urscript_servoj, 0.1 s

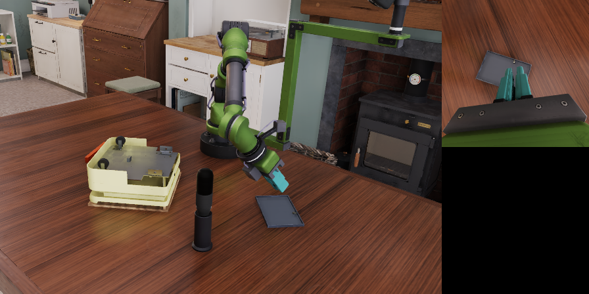R joints -42 42 -1 83 10 92 9, 245 387 865, -58 26 -77, 25 96 14, 9. Camera 1057 870 1362, -70 -59 -40, -66 75 5
servoj([-0.7413, 0.7312, -0.0240, 1.4524, 0.1806, 1.6068, 0.1640])
rq_move(231)

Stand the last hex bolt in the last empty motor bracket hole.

servoj([-0.7466, 0.7959, -0.0345, 1.4390, 0.2078, 1.6280, 0.2389])
rq_move(229)
